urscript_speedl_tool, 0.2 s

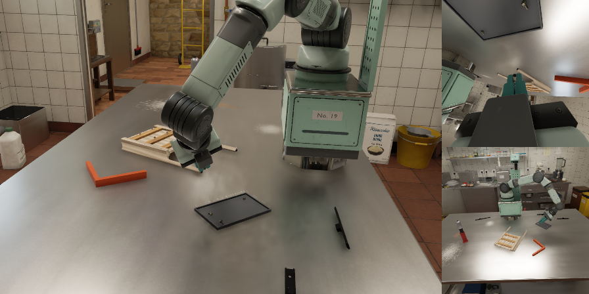R -34 374 856, 10 72 69, -89 38 -26, 6. Camera 469, 1 36 93, 100 -3 0

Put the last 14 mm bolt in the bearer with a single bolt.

speedl(in_tool([-0.216, 0.017, 0.075, 0.17, 0.62, -0.55]), a=5)
rq_move(245)
